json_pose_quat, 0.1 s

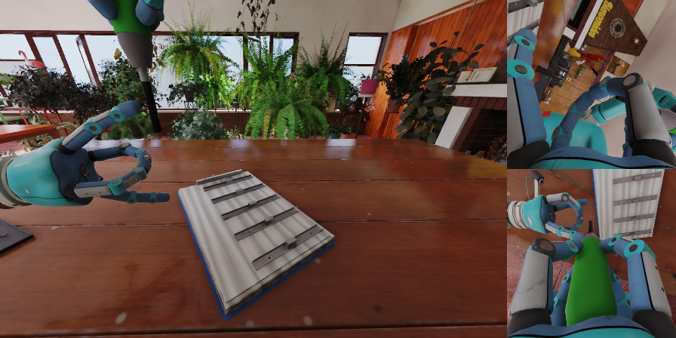R 424 -11 324, 2 -1 -100, -70 -71 -1, 27, tips 0 -21 122, 20 0 122, 0 20 122, -21 0 122. L 426 8 157, -1 -100 1, 97 -1 25, 0, tips 0 5 111, 75 0 122, 0 -5 111, -76 0 122. Base. Head -24 25. Camera 162 -37 250, 83 -36 -42, -40 -92 0
{"right": {"position": [0.424, -0.011, 0.324], "rotation": [0.001, 0.924, -0.381, 0.009], "gripper": 0.027, "thumb": [0.000, -0.021, 0.122], "index": [0.020, 0.000, 0.122], "middle": [0.000, 0.020, 0.122], "ring": [-0.021, 0.000, 0.122]}, "left": {"position": [0.426, 0.008, 0.157], "rotation": [0.561, 0.557, 0.427, -0.439], "gripper": 0.000, "thumb": [0.000, 0.005, 0.111], "index": [0.075, 0.000, 0.122], "middle": [0.000, -0.005, 0.111], "ring": [-0.076, 0.000, 0.122]}, "base": [0.000, 0.000, 0.000], "head": [-0.415, 0.437]}

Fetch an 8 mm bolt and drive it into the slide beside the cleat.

{"right": {"position": [0.424, -0.011, 0.325], "gripper": 0.013, "thumb": [0.000, 0.010, 0.101], "index": [-0.019, 0.005, 0.091], "middle": [0.001, -0.023, 0.082], "ring": [0.017, 0.005, 0.094]}, "left": {"position": [0.427, -0.003, 0.157], "rotation": [0.561, 0.556, 0.428, -0.439], "thumb": [0.000, 0.000, 0.106], "index": [0.076, 0.000, 0.121], "middle": [0.000, 0.005, 0.103]}, "head": [-0.417, 0.437]}
